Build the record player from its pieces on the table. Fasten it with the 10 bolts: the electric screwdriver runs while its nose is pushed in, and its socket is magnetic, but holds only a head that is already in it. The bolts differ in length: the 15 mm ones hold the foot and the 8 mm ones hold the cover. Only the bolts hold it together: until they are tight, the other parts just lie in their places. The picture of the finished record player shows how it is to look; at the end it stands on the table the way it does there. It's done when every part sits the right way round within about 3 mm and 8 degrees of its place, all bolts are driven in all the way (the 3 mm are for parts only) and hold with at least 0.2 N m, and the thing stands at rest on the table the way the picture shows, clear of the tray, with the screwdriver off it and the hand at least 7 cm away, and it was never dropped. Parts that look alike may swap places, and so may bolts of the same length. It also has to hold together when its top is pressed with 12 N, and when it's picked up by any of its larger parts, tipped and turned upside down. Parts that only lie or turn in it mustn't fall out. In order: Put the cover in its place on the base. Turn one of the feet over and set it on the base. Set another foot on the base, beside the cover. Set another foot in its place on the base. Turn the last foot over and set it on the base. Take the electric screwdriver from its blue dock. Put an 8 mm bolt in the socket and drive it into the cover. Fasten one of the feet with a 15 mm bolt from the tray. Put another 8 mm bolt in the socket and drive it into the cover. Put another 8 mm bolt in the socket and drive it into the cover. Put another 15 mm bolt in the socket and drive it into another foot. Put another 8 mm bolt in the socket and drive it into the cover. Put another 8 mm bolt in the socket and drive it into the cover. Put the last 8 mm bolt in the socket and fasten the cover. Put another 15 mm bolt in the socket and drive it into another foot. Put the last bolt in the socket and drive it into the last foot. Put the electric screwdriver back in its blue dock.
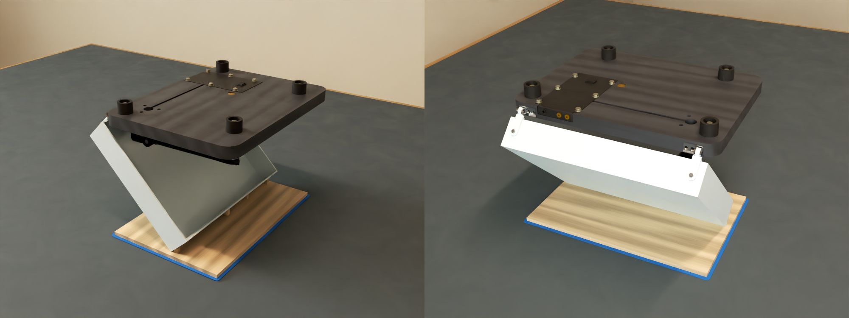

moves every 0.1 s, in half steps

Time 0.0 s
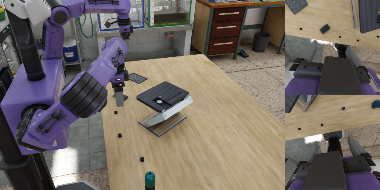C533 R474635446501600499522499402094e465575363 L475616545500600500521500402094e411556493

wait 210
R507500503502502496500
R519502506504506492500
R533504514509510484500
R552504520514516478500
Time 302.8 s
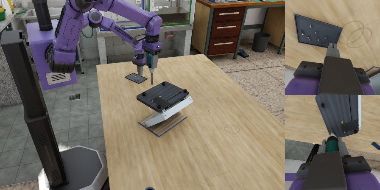C533 R511627509500600499558499419036e444538472 L493694613502599488582492443002e422594621

R460476644 L421414416435452503500e414440595
R450476640 L423414412427452506500
R441474637 L425416415422456507500
R430474632 L430416419419458509500
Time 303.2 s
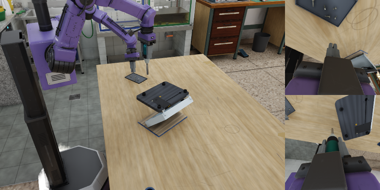C533 R504623531500600499558499419036e442538484 L481681600507590457593478471002e409586635

R417476624 L434418424417464513500
R407476616 L436418427416468516500
R396476610 L438420431415472517500
R386474602e461494531 L439420435413476518500
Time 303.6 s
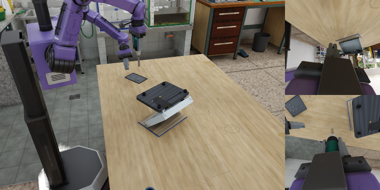C533 R492620550500600499558499419036e436538493 L471669589513565425598478498002e396590647

R375474597e480494509 L440420437413480518500
R371474591e499496496 L443424442416484519500
R373478584e508500497 L452430443425486517500
R390482570e514504500 L463444445438490516500
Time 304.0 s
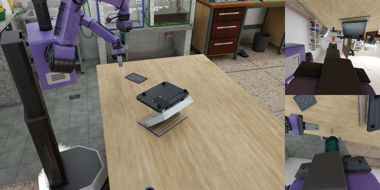C533 R473616564501600499558498419036e433537495 L462658580516530406599491514002e386600653

R417486552e518506502 L476460446455494512500
R445490533 L487476453470498506500
R471492517e515504497 L496488462483498504500
L501494473
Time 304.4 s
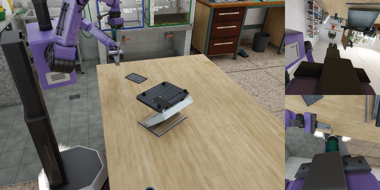C533 R462615571501600499558499419036e435538495 L459653573518512402598499518002e384605653

hold
hold
hold
L499500498
hold
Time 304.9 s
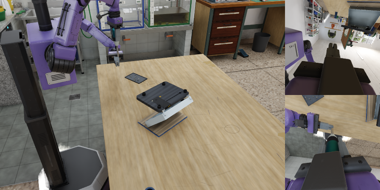C533 R461615571500600499558499419036e436538495 L460653571518511402598500518002e385605653

hold
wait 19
R499506498
R498516497
R498526497
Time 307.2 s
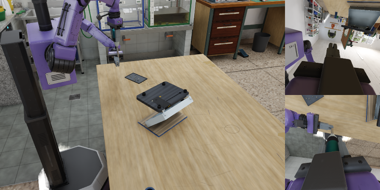C533 R461616571500600499558499419036e436538495 L460653571518511402598500518002e385605653

R499530496
R499524496
hold
R499506498
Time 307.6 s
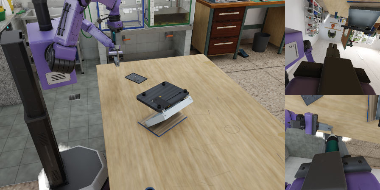C533 R461620571500600499558499419036e437538495 L460653571518511402598500518002e385605653

hold
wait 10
R499498498
R498500497
R497504495
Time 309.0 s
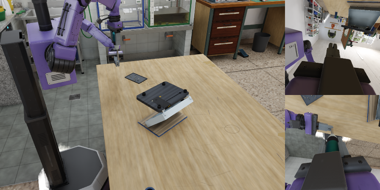C533 R461620571500600499558499419036e437538495 L460653571518511402598500518002e385605653

R494506495
R493506493
R494506495
R495506496
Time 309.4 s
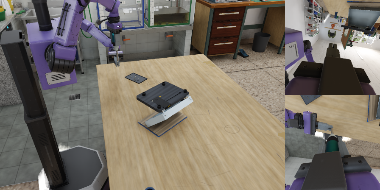C533 R460622570500600499558499419036e436538495 L460653571518511402598500518002e385605653

R497506499
hold
R500504500 L500498500
R500498500
R499496498
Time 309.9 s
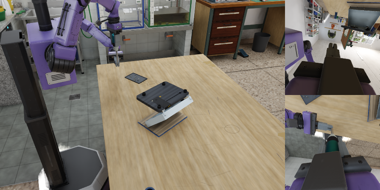C533 R460622570500600499558499419036e436538495 L460653571518511402598500518002e385605653

R499496498
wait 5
R498500501
R496502501
R494502502
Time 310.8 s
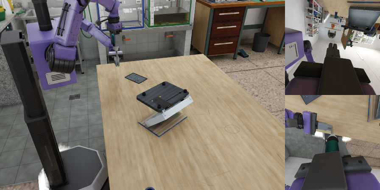C533 R460622570500600499558499419036e436538495 L460653571518511402598500518002e385605653

R493502500
R493500497
R495500493 L499498498
R500500493
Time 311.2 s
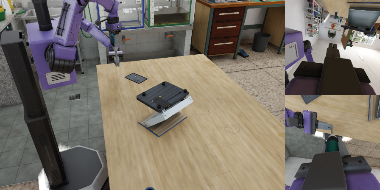C533 R459622570501600499558499419036e436538495 L460653571518511402598500518002e385605653

R503500493
R505500497
R506500501
R503500505
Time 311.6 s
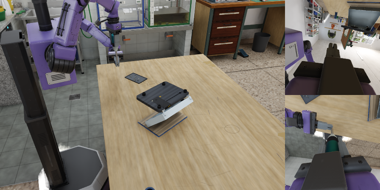C533 R459622569500600499558499419036e436538495 L460653571518511402598500518002e385605653

R499500506
hold
R496500501
hold
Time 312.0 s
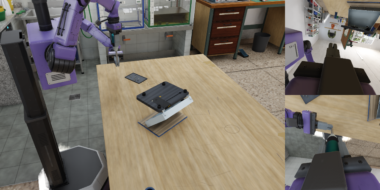C533 R459622570500600498558499419036e436538495 L460653571518511402598500518002e385605653

hold
R499498498
R502500499501506502500
R500500500501520502500
